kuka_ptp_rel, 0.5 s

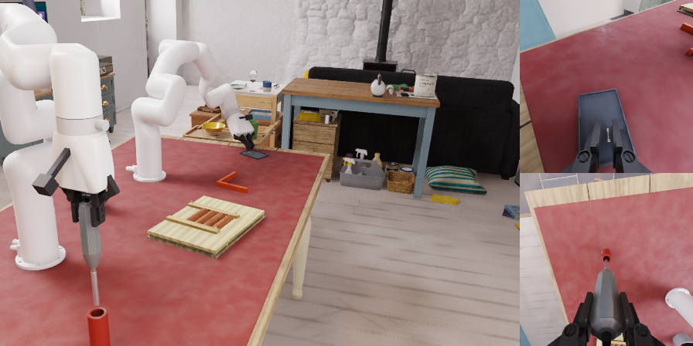R joints -14 -5 -24 105 -2 79 59, 415 -618 327, 0 0 -100, -99 11 0, 33. L joints -75 38 1 102 49 71 -142, 347 756 47, 61 -46 -64, -61 -79 -1, 13. Camera 899 -1329 713, -22 91 -35, 97 25 4

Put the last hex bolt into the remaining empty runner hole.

R: GRIP(20.0)
L: PTP_REL {A1 -0.84, A2 0.37, A3 0.03, A4 0.70, A5 1.47, A6 -0.13, A7 -0.38}
